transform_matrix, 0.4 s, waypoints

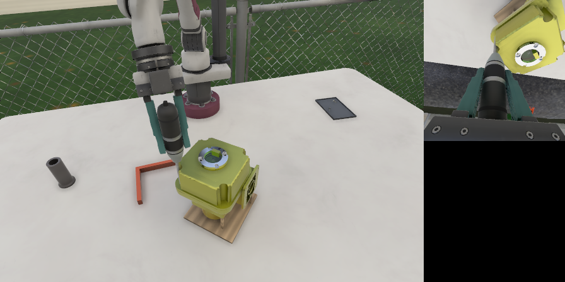R 519 -131 265, 42 5 -91, -9 100 1, 35. Camera 866 -125 561, -74 15 -65, 22 97 -4
matrix: -0.903 -0.086 0.421 0.519 -0.074 0.996 0.046 -0.131 -0.423 0.011 -0.906 0.265; gripper: 0.035

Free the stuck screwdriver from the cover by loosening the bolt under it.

matrix: -0.903 -0.087 0.420 0.520 -0.071 0.996 0.054 -0.132 -0.424 0.019 -0.906 0.266; gripper: 0.000
